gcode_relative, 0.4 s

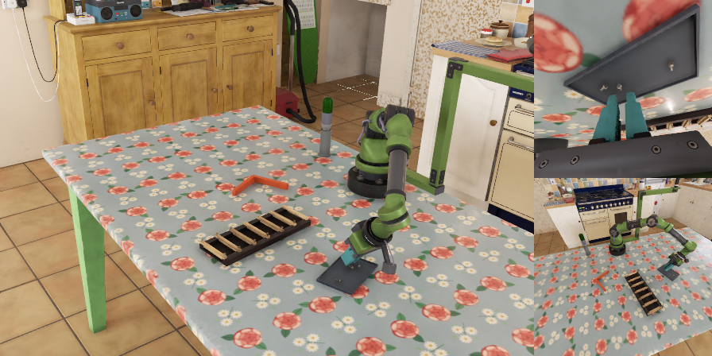R 383 298 32, -3 -57 -82, 100 -4 0, 13. Camera 1245 1129 814, -53 -73 -43, -82 58 2

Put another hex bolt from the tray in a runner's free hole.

G91 G1 X-0.8 Y-0.6 Z-8.1
